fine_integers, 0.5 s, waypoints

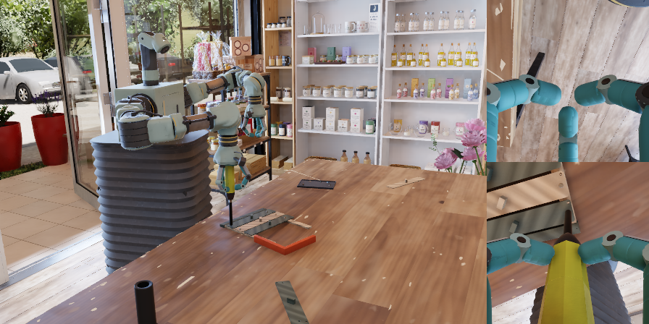R 441 -348 133, -2 1 -100, -97 -25 1, 25, tips 0 -21 132, 19 7 131, -16 13 131. L 367 296 173, 1 -1 -100, -88 -47 0, 15, tips 0 15 132, 13 -8 133, -14 -8 133. Base. Camera 879 -1699 592, -27 93 -25, 96 27 -3
44118,-34794,13332,24812,-19256,-343,2548,0,-2150,13169,1900,740,13099,-1584,1274,13104,36735,29608,17347,26899,-16193,117,1491,0,1529,13231,1342,-758,13261,-1371,-756,13285,0,0,0

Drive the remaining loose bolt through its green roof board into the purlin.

44085,-34813,11711,24792,-19251,-448,1058,0,-633,12344,-103,-29,11769,16,-26,11804,36862,29584,17304,26895,-16194,90,1491,0,1529,13231,1342,-758,13261,-1371,-756,13285,-1,2,1
